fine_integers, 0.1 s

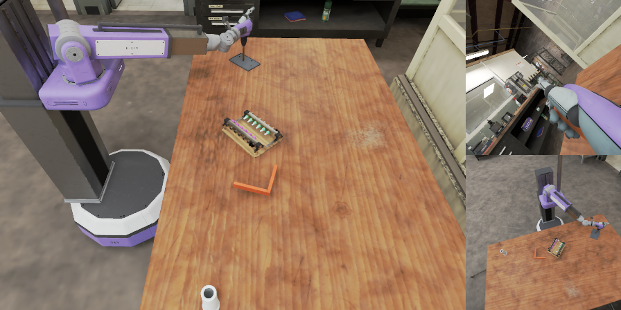R 674 489 974, -13 99 1, 99 13 6, 0, tips 65 95 80, 22 31 66, 5 29 67, -11 29 68, -28 37 72. Base. Camera 653 -1021 1655, -1 66 -75, 100 2 0
67364,48888,97353,-10708,-13016,-11622,0,6528,9490,7967,2170,3063,6619,484,2946,6721,-1129,2935,6847,-2757,3658,7218,0,0,0

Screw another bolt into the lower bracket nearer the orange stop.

65561,48805,97330,-9448,-13634,-10369,0,6467,9606,8006,2167,3195,5989,502,3127,6018,-1155,3033,6154,-2761,3596,6918,2,24,0
